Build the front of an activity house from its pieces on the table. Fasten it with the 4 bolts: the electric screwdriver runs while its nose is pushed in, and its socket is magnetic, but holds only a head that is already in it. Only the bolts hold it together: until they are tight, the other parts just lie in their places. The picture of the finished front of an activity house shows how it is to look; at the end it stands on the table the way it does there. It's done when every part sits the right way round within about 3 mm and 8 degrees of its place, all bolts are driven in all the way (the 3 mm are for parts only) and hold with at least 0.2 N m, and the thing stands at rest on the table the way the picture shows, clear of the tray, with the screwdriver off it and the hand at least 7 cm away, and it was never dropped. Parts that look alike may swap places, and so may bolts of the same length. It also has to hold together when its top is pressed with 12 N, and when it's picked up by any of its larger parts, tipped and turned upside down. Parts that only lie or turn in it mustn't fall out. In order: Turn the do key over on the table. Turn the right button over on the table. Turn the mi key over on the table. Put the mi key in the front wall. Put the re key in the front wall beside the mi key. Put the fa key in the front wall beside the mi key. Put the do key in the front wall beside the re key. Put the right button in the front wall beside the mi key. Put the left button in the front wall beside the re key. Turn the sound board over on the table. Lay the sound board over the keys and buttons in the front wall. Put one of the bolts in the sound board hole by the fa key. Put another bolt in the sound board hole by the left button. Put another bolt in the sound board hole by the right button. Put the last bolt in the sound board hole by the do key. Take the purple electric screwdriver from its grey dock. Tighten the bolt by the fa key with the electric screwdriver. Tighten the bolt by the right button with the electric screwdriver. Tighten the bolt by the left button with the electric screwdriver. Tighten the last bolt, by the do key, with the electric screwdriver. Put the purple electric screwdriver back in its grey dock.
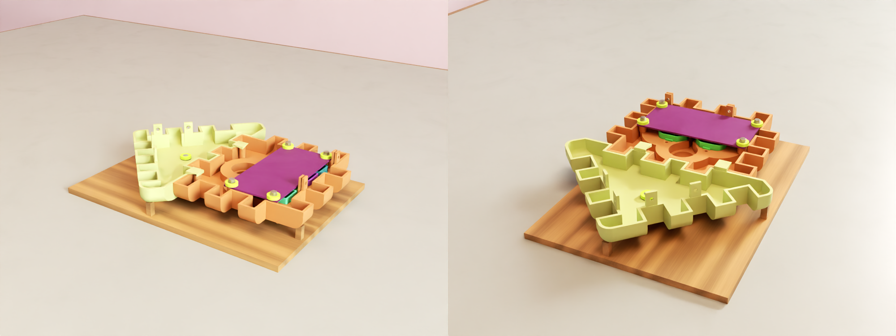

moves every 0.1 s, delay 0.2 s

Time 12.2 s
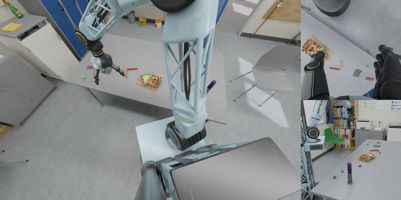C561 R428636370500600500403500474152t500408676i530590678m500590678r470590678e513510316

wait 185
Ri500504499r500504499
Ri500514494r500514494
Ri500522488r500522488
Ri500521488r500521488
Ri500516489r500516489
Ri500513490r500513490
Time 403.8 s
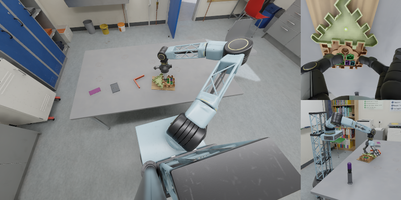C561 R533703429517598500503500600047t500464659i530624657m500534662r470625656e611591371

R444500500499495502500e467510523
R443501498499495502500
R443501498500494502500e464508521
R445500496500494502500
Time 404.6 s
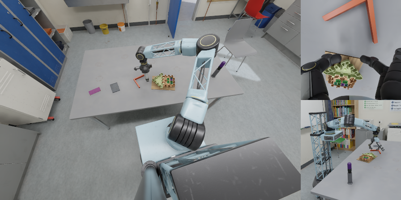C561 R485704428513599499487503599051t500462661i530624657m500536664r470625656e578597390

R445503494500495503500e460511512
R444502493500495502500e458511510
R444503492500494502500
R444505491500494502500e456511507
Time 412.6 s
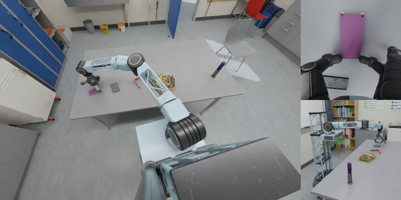C561 R366716402500600500450500587046t500463659i530608670m500533661r470608670e478623383

Ri500501499
hold
Rr500497501
hold
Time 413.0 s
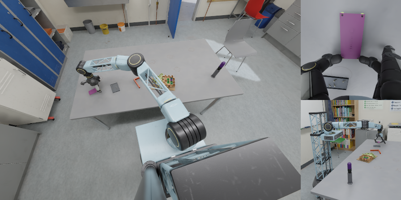C561 R366716402500600500450500587046t500463659i530602674m500533661r470600674e478623383

Rr500497501
R501498499r500496501
R502496498500499500500
R506494494500497500500r500498501
R512494488500496500500
R519495481500493500500e522493511
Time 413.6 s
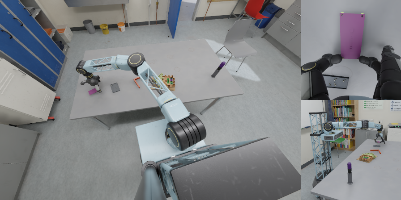C561 R368715401500600500448500586046t500463659i530602674m500533661r470595676e479621384

R525497476500491500500
R529499473499490500500e528493513
R529499472499489500500
R529500470499488499500e524494509
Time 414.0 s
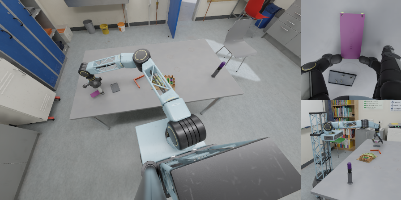C561 R377714391499600501438499579046t500463659i530602674m500533661r470595676e490618389

R528500469499488499500
R527500469499489499500e520495507
R527499469499489499500
R527501469499489499500e518495505
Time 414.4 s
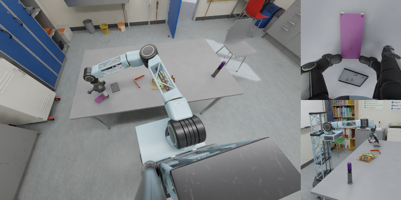C561 R390714378500600501425499567046t500463659i530602674m500533661r470595676e501614392

R527501469499489500500
R528499470499489500500e517495504
R528497470499489499500
R526499472499490499500e513496503
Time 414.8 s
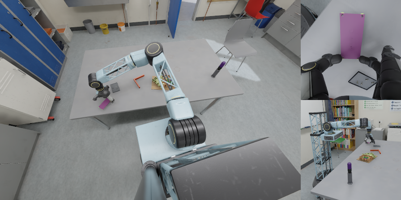C561 R401713365499600501415499553046t500463659i530602674m500533661r470595676e509611394

R523500476499491499500
R518501482499493499500
R511501489499496499500e505501501
R505500495
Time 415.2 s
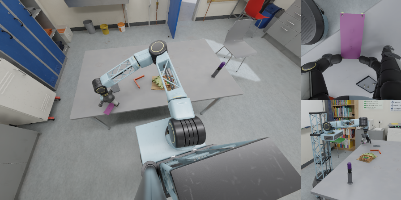C561 R411714354500600500409499541046t500463659i530602674m500533661r470595676e513609395

R502500499
hold
hold
hold
